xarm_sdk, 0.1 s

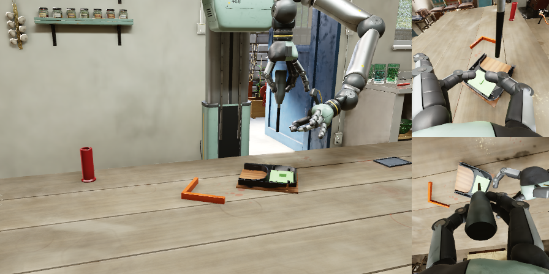R 459 -16 1071, -1 2 -100, 10 100 2, 27, tips 0 -23 144, 23 18 146, 0 22 146, -23 78 145. L 481 35 930, 16 -91 -38, -97 -8 -21, 14, tips 0 16 129, 23 -95 136, 0 -15 131, -23 -103 129. Base. Camera 1482 -562 1211, -93 27 -26, 28 96 0
right.set_servo_cartesian([459.4, -15.8, 1071.0, 178.8, -0.6, 174.5])
right.set_gripper_position(179)
right.move_thumb(0.0, -22.7, 144.2)
right.move_index(23.0, 18.4, 146.2)
right.move_middle(0.0, 21.5, 146.4)
right.move_ring(-23.0, 78.0, 144.8)
left.set_servo_cartesian([481.3, 35.0, 930.1, -151.1, -64.6, -111.6])
left.set_gripper_position(91)
left.move_thumb(0.0, 16.4, 129.3)
left.move_index(23.0, -95.1, 135.5)
left.move_middle(0.0, -14.8, 130.6)
left.move_ring(-23.0, -102.7, 128.9)
base.move(0.0, 0.0, 0.0)

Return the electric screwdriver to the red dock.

right.set_servo_cartesian([451.2, -48.1, 1070.7, 178.7, -0.7, 174.5])
right.set_gripper_position(76)
right.move_thumb(0.0, 5.1, 131.3)
right.move_index(23.0, -4.2, 136.6)
right.move_middle(0.0, -2.6, 137.3)
right.move_ring(-23.0, 77.8, 144.8)
left.set_servo_cartesian([478.8, 43.1, 930.7, -151.1, -64.6, -111.6])
left.move_thumb(0.0, 16.1, 129.2)
left.move_index(23.0, -99.0, 132.1)
left.move_middle(0.0, -14.9, 131.1)
left.move_ring(-23.0, -102.8, 128.8)
base.move(0.0, -0.2, 0.0)
